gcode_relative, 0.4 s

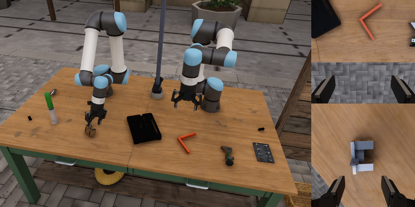R 519 -300 96, 23 -17 -96, -75 59 -29, 59. L 581 234 355, 0 0 -100, 0 100 0, 85. Camera 1505 226 1048, -79 -12 -60, -18 98 3

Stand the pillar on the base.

T1 G91 G1 X0.4 Y-3.6 Z-6.6 A-0.7 B-0.2 C1.3 S59.2
